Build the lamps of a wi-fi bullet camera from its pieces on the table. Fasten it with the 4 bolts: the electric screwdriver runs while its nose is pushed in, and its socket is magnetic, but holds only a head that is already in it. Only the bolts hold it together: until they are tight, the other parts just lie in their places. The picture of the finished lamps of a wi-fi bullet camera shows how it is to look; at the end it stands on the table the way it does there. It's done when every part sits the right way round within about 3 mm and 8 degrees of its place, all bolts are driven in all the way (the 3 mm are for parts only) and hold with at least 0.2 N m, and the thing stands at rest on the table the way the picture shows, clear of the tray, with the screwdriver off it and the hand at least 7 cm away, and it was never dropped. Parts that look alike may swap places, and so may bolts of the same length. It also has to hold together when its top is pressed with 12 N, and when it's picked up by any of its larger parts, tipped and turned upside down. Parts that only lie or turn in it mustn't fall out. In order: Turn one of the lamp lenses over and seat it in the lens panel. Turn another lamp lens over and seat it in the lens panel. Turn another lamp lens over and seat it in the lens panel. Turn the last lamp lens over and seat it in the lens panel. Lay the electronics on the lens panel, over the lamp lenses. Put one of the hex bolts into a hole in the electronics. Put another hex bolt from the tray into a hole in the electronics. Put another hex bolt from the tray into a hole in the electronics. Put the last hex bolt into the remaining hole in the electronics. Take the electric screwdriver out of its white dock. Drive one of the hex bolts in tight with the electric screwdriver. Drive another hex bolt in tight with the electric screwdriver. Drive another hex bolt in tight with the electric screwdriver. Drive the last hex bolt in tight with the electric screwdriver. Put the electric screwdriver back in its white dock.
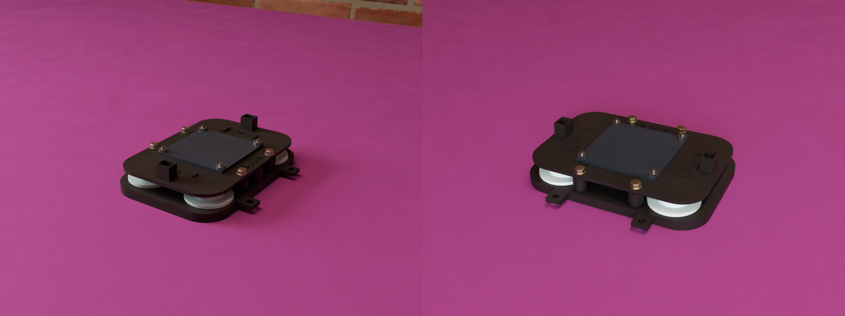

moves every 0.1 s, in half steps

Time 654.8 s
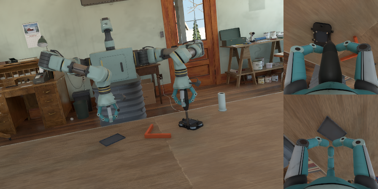C514 R446593521500600499430499429012t500486633i512507633m488507633e383508537 L541586523501600501472501404029t500522631i516481632m481495631e573526585

hold
hold
hold
hold
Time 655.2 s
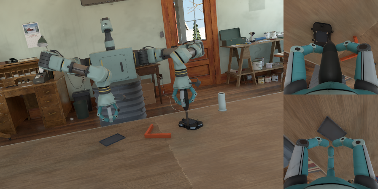C514 R446593521499600499430499429012t500486633i512507633m488507633e383508537 L541586523500600501472501404029t500522631i516481632m481495631e573526585

hold
hold
hold
hold
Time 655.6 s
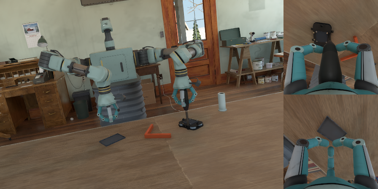C514 R446593521499600499430499429012t500486633i512507633m488507633e383508537 L541586523500600501472501404029t500522631i516481632m481495631e573526585

hold
L505524503t500495498i493510495m508501496
Lt500499499i498503499m503500499
Lt500501500i501500500m499500500
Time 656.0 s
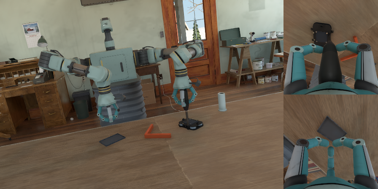C514 R446593521500600499430499429012t500486633i512507633m488507633e383508537 L541586523500600501472501404030t500523631i516480632m480495631e573526585

Lt500502500i502499500m498499500
Lt500504500i503499500m498498500
Lt500504500i503499500m498498500
Lt500502500i503499500
